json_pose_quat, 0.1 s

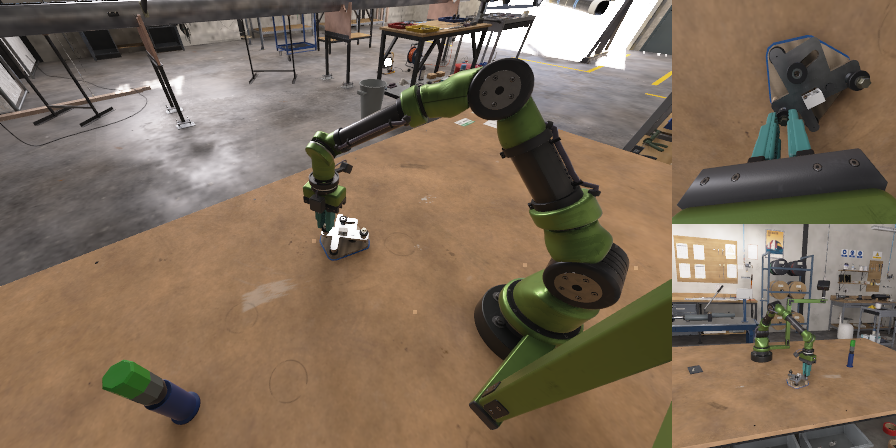R 454 185 70, 0 0 -100, -89 -45 0, 16. Camera 46 452 550, 57 -42 -70, -59 -80 0
{"arm": {"position": [0.454, 0.185, 0.070], "rotation": [0.001, -0.850, 0.526, -0.001], "gripper": 0.016}}

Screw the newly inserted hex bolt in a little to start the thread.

{"arm": {"rotation": [0.001, -0.849, 0.528, -0.001], "gripper": 0.010}}
